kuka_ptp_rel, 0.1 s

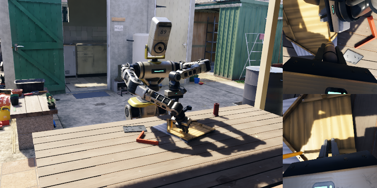R joints 82 15 -106 56 -50 65 -87, 504 -3 35, -24 52 -82, 91 42 0, 11. L joints 103 4 -102 83 -76 81 77, 423 -54 159, 0 -1 -100, 0 -100 1, 32. Torso joints 352. Base. Camera 1786 -891 666, -88 40 -25, 41 91 3

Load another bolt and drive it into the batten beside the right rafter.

R: GRIP(11.0)
L: PTP_REL {A1 -0.02, A2 -0.05, A3 -0.02, A4 0.00, A5 -0.02, A6 -0.03, A7 0.05}
L: GRIP(22.2)
